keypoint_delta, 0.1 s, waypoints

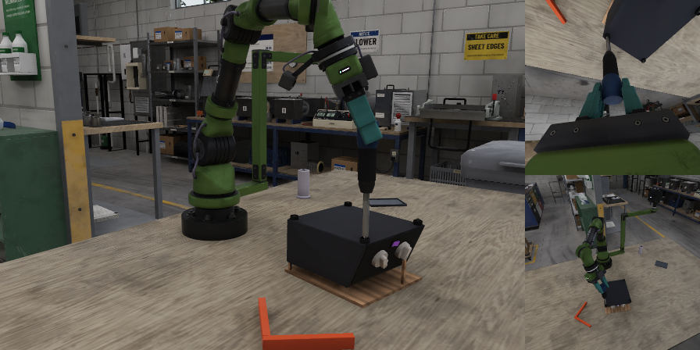R 172 81 739, 42 90 -5, 11 0 99, 34. Camera 378, 0 20 98, 100 0 0

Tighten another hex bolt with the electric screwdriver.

R500500500502500533494500467
